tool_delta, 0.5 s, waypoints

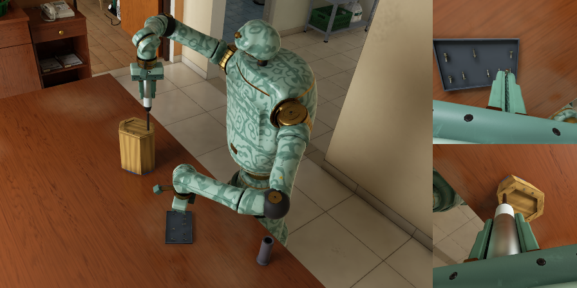R -184 761 1224, 0 100 0, -97 0 -25, 31. L -35 1055 950, -6 96 27, 14 -25 96, 3. Base. Camera 1133, 6 62 78, 100 -9 0

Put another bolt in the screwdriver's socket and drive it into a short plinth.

R500500502500501500469 L571560462453528550503
